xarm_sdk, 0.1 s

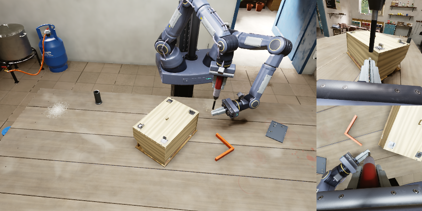R 471 -20 346, -1 1 -100, -42 -91 0, 32. L 470 -10 158, 9 -98 -16, -100 -9 1, 2. Base. Camera 1309 -476 1033, -73 14 -67, 18 98 1
right.set_servo_cartesian([471.2, -20.2, 346.5, 180.0, 0.8, -25.1])
right.set_gripper_position(244)
left.set_servo_cartesian([470.3, -9.7, 157.6, 178.1, -80.8, -82.9])
left.set_gripper_position(14)
base.move(0.0, 0.0, 0.0)

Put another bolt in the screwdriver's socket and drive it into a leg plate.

right.set_servo_cartesian([471.3, -20.3, 336.8, 180.0, 0.8, -25.1])
right.set_gripper_position(167)
left.set_servo_cartesian([470.3, -9.8, 157.6, 178.1, -80.8, -82.9])
left.set_gripper_position(0)
